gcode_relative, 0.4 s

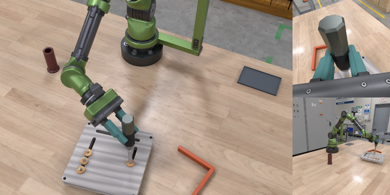R 490 206 197, 23 88 -42, 97 -26 0, 31. Camera 917 466 957, -57 -28 -77, -44 90 1

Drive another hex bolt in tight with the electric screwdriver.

G91 G1 X0.3 Y0.4 Z-2.1 A0.0 B0.0 C0.0 S0.4
